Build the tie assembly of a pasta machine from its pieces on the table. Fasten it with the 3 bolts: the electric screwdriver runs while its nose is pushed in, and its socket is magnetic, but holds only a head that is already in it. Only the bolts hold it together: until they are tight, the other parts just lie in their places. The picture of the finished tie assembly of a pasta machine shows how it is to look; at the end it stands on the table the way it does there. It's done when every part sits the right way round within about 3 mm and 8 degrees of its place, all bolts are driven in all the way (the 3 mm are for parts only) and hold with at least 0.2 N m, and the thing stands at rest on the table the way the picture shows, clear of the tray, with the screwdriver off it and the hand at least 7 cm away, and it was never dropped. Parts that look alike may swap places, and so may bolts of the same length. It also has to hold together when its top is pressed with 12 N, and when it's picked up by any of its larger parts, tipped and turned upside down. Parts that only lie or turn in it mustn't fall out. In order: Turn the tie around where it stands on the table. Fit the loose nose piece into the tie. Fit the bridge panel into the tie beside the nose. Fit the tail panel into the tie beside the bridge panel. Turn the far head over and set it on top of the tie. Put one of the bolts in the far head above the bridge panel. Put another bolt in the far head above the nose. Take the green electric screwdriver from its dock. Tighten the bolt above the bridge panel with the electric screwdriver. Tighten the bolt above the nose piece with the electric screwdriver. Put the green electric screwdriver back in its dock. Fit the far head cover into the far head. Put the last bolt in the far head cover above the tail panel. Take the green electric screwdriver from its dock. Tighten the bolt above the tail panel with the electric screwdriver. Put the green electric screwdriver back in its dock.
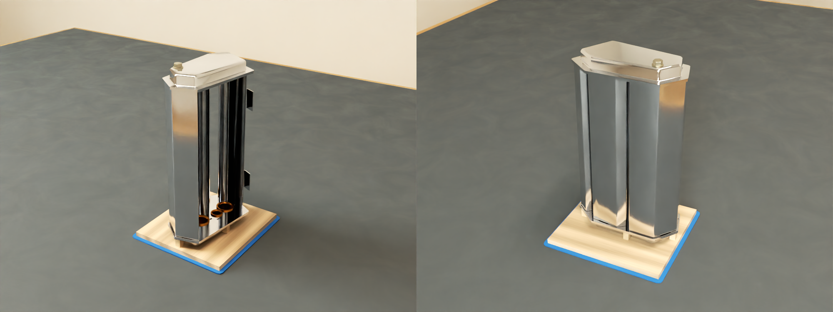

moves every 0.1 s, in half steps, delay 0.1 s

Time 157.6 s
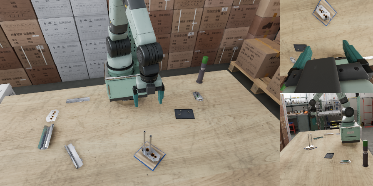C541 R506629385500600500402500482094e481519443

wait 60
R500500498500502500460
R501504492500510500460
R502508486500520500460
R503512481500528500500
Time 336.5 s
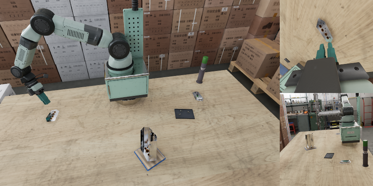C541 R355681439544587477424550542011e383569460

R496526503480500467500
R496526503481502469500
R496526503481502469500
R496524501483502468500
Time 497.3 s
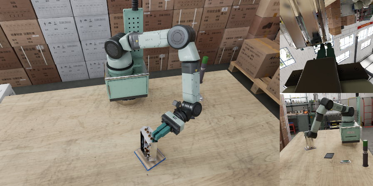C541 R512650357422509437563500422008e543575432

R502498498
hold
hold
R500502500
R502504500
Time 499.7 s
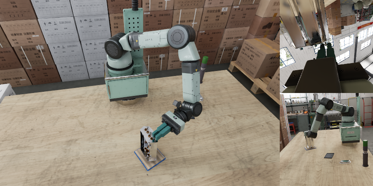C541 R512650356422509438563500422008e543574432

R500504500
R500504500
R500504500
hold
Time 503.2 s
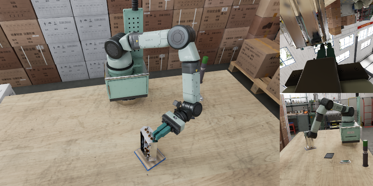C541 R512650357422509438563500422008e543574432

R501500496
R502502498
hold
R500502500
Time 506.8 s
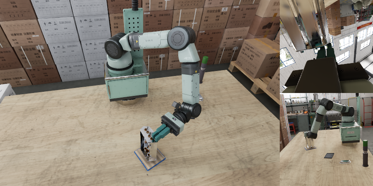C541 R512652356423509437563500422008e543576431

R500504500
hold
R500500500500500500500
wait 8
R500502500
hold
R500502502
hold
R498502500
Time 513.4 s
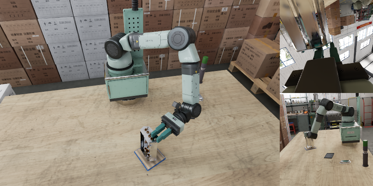C541 R512652356423508437563500423023e543576431

hold
hold
hold
hold
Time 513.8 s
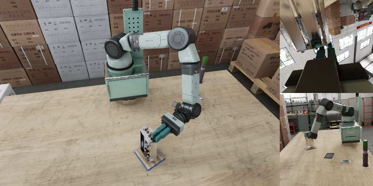C541 R512652356423508437563500423012e543576431

hold
hold
hold
hold
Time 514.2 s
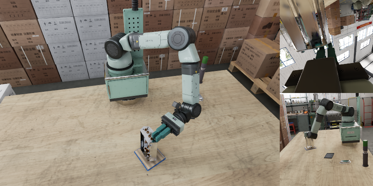C541 R512652356423508437563500423012e543576431

hold
hold
hold
hold
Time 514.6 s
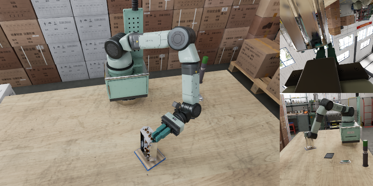C541 R512652356423508437563500423012e543576431

hold
hold
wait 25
R500496500
R503488504
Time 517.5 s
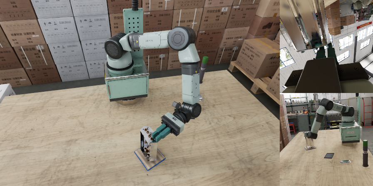C541 R512651356423508437563500423012e543576432

R505478507
R510470511
R519466517500500500540
R533464527502502498540
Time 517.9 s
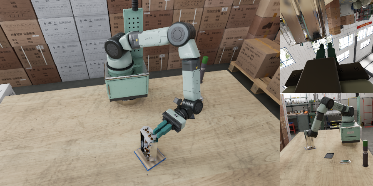C541 R514646359423508437564500423012e543571434

R549472540503504495540
R564484552503506491537
R567494560504508489500
R572498567506508489500
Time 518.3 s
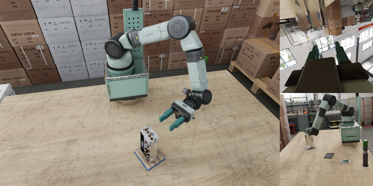C541 R527641370421515440560498420058e543566441

R572498569506508489500
R575498571506506487500
R570498569508504485500
R570496569510504484500
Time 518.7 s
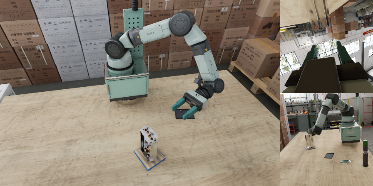C541 R543641385421526444557497418058e545564447

R568496570510504484500
R567500572511502484500
R566502576511500484500
R562500577511500484500
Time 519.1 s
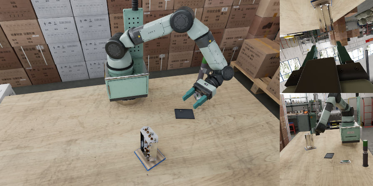C541 R556641399424538448555497417058e546563452

R560500581513500482500
R558500578513498482500
R556498580515496481500
R554498582515496481500
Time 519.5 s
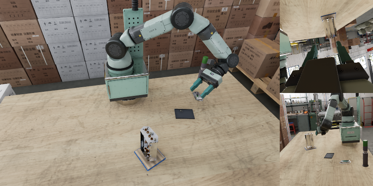C541 R569641417430553451556497417058e546561458

R554500582515496481500
R551502587517494481500
R549502589519492479500
R549500587519492479500
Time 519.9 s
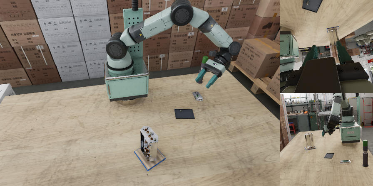C541 R582641438443570457560499420058e546557465

R547500587519492481500
R544502590519490481500
R543500596519488481500
R540500595519488481500
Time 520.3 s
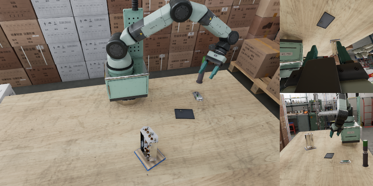C541 R590641455455581463565501424058e545555469

R540500595521488478500
R536498595523486480500
R535498598523484480500
R533498600523484480500
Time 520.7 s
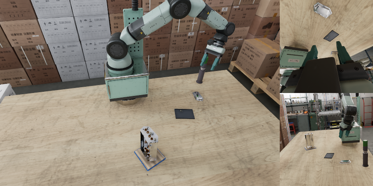C541 R600640479474593475574502433058e543552475

R529498599521484480500
R527496599523482480500
R525494599523482480500
R521494592521482482500
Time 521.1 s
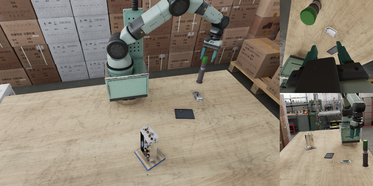C541 R605640500490599488582501443058e541550479

R518494584520484485500
R514496559514488487500
R511498541511492492500
R505500517
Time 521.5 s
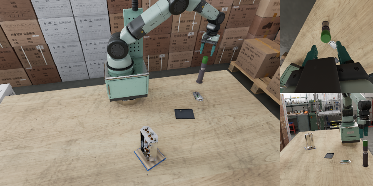C541 R608639514499600498587500451058e541550480

hold
R500500500
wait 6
R502510500
R505532503
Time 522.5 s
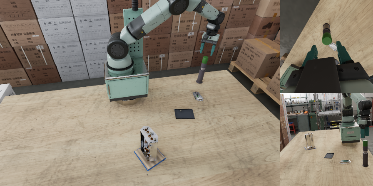C541 R609639515500600500587500451058e542550481

R507550503
R504558501
R502556500
R502558500
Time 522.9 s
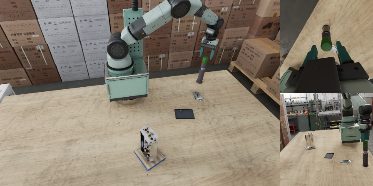C541 R610648515500600500587500451058e544555481

R502556500
R502548500
R500536498
R500516500
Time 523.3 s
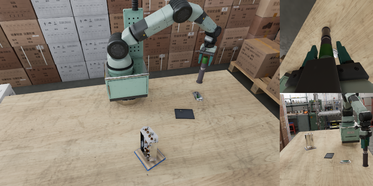C541 R610661515500600500587500451058e548561482

hold
R500500500
R500500500500500498460
R500500500500500500460
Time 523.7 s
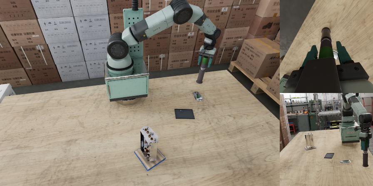C541 R610662515500600500587500451058e548561482

R500500500500500500460
R500500500500500500460
hold
hold
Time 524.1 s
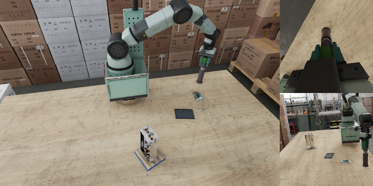C541 R610662515500600500587500451035e548561482

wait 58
R502498500
R502480500
R502456500
R500434500
R500426498
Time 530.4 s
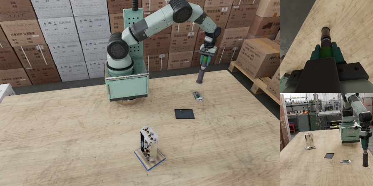C541 R610658515500600499587500451035e547559482

R500424498
R500424500
R500426502
R500426500
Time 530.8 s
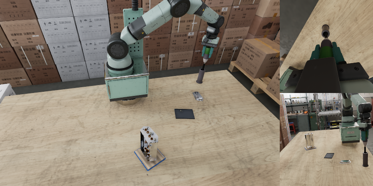C541 R610642515500600499587500451035e543552481

R495424485500502500500
R492424463500504500500
R487448433500506500500
R479476410500508500500
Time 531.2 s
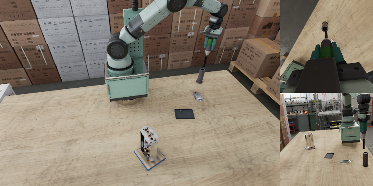C541 R609626511500600499587499450035e538545478

R473488397500510500500
R471490399500510500500
R471492399500510502500
R471492397500510502500
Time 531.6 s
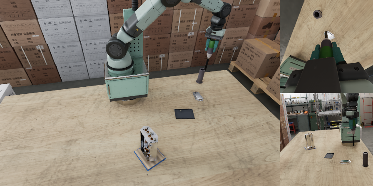C541 R604622490501600500583499444035e530537468

R469490402500508500500
R465488402498508500500
R459488399498510500500
R457488402500510500500
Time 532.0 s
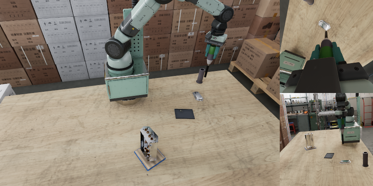C541 R596620466500600499578500438035e519530457

R454486404500510500500
R449486403500510500500
R450486407500510500500
R450486407500510500500
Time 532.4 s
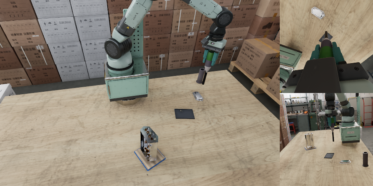C541 R587618447500600500574500433035e512527452

R444488408500510500500
R438490411500510502500
R437488413498510502500
R440486419498510500500e467488495
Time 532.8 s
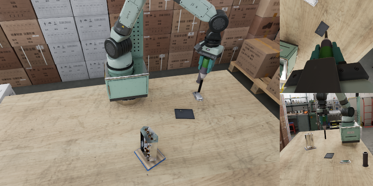C541 R573616424500600500568500427035e501523447

R436488420500510500500
R432490418500510500500
R430488422500510500500
R427488425500508500500
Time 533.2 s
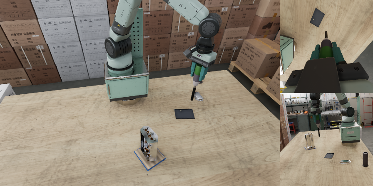C541 R559613407500600500562500422035e494521445

R424490423500510500500
R427490425498510500500
R422488424498510502500
R421486430500510502500
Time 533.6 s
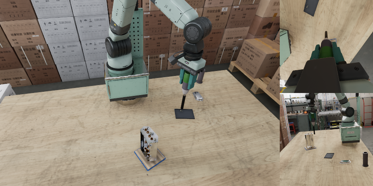C541 R542611390500600500557500418035e487521442

R418486433500510500500
R418488437500510500500
R428492443500508500500
R439496449500506500500
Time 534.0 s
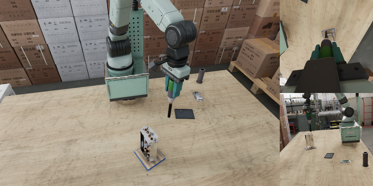C541 R525609376500600500550500414035e482521438

R460508468498504500500
R482524487
R493520497
R500506500
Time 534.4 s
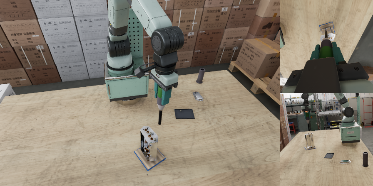C541 R517612370500600499548500412035e481522436

hold
hold
R500498500
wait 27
R489502494
